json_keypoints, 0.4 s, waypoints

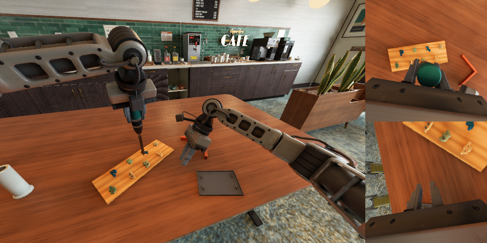R 451 -78 77, -17 50 -85, 98 4 -17, 19. L 509 67 236, 39 15 -91, 34 -94 -1, 32. Base. Head -10 31. Camera 129 -16 430, 85 -15 -51, -18 -98 0
{"right": {"points": [471.3, -138.7, 179.0, 431.7, -79.2, 80.7, 469.7, -77.5, 74.0]}, "left": {"points": [462.8, 49.8, 344.9, 518.0, 42.7, 235.4, 500.1, 91.9, 235.7]}, "base": [0.0, 0.0, 0.000], "head": [-0.181, 0.533]}

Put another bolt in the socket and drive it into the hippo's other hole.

{"right": {"points": [420.0, -148.7, 172.2, 399.5, -139.9, 52.7, 437.4, -147.3, 52.0]}, "left": {"points": [478.0, 55.2, 304.9, 531.5, 52.7, 195.4, 517.0, 92.6, 195.7]}, "base": [0.1, 0.1, 0.000], "head": [-0.188, 0.533]}
